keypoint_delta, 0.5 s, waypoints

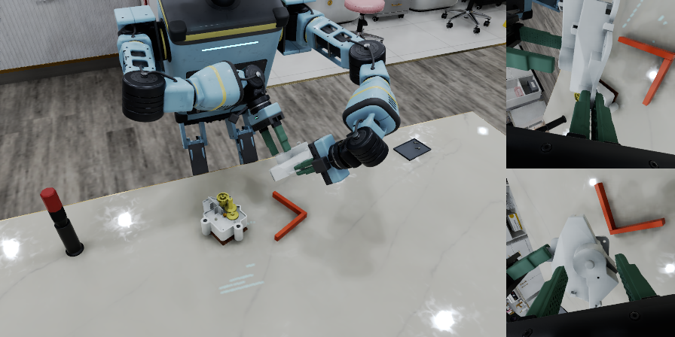R 76 700 867, 43 73 -53, -42 68 60, 61. L 126 697 779, -63 67 39, 44 72 -54, 4. Camera 910, 0 67 75, 100 0 0

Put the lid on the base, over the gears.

R507515489500500501500500501 L500500500498496503502502498
